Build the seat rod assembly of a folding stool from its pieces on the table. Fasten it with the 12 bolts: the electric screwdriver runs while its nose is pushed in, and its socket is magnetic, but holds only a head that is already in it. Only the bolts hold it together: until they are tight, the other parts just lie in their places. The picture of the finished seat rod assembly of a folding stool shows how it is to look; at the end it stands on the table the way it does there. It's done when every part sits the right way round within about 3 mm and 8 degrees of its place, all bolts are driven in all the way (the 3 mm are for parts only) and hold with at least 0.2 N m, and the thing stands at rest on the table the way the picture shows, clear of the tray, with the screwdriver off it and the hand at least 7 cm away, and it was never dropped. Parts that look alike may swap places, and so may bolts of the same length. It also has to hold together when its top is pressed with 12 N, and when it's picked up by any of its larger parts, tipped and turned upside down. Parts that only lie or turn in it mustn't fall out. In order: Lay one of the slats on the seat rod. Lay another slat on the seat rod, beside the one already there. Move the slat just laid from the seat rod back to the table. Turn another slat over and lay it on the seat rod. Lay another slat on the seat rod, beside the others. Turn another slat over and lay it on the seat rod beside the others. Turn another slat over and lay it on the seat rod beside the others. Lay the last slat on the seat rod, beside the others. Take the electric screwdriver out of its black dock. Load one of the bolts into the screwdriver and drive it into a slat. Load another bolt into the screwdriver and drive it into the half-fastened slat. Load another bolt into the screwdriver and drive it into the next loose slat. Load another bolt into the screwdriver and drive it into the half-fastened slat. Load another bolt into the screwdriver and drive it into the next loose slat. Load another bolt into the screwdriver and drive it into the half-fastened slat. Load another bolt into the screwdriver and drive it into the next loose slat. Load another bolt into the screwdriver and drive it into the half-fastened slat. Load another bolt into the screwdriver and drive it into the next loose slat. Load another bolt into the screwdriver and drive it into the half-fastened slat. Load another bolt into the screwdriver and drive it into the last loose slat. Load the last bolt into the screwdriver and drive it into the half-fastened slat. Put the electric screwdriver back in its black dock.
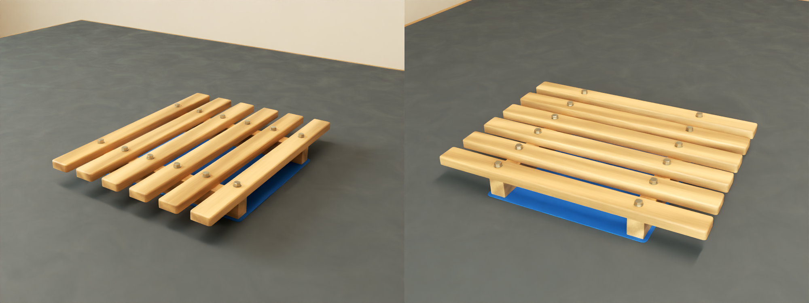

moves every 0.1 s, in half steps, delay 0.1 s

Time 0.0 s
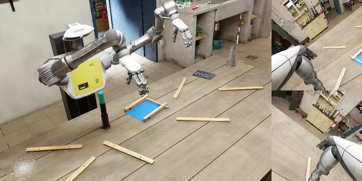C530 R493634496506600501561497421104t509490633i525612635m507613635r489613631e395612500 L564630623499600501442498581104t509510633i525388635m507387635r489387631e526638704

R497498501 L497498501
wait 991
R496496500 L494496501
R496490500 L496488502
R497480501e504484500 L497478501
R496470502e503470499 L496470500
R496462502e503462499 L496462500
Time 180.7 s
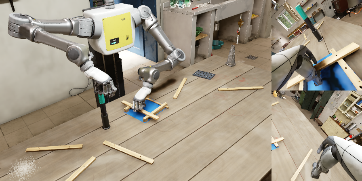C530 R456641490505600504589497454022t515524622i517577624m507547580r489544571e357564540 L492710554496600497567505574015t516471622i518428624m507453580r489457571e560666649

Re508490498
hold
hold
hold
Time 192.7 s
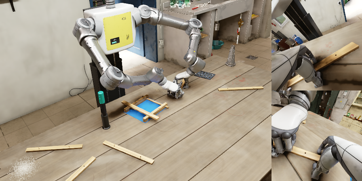C530 R553716599523593529587494451023t515523621i517578623m507547580r489544571e456645544 L564716626499600500593501462021t515475622i517424624m507453580r489457571e596626691

hold
Rt500499502 Lt500500501
Rt500502501i500497500
Rt500504501i500496500 Lt500501501
Ri501496500
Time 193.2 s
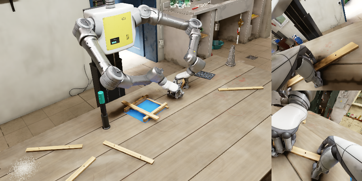C530 R553716599522593529587495451023t515523621i517578623m507547580r489544571e456645544 L564716626499600500593501462020t516475622i517423623m507453580r489457571e596626691

Ri501496500
Rt500504501i500496500
Ri500496500
Rt500504501i500496500
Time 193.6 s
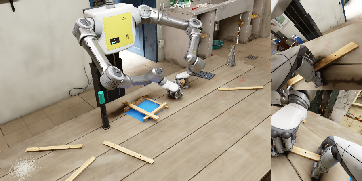C530 R553716599522593529587495451018t516526621i518572623m507547580r489544571e456645544 L564716626499600500593501462020t516475622i517423623m507453580r489457571e596626691

Rt500504501i500496500 Lt500502501
Ri501496500
Rt501504501i501496500
Ri500500501
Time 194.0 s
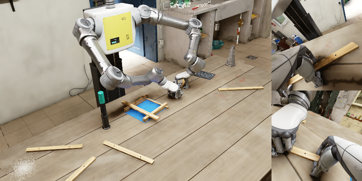C530 R553716599522593529587495451013t516529621i518569623m507547580r489544571e456645544 L564716626499600500593501462020t516475622i517423623m507453580r489457571e596626691

Rt500503500i500497499r500500499
Rt500508498i501492496m500500497r500500497
Rt501513497i502487494 Lt499502502
R498502499t501512497m500500496r500500497
Rt501513497i502488495m500500497r500500497
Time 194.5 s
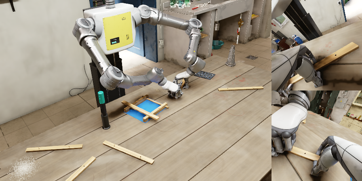C530 R553716599522593529587494451010t516530621i518566623m507547577r489544569e456645544 L564716626499600500593501462020t516475622i517423623m507453580r489457571e596626691

Rt501513497m500500497r500500497 L497502501t499503501
Rt501513497m500500497r500500497
Rt501513497m500500497r500501497
Rt501513497m500500497r500501497
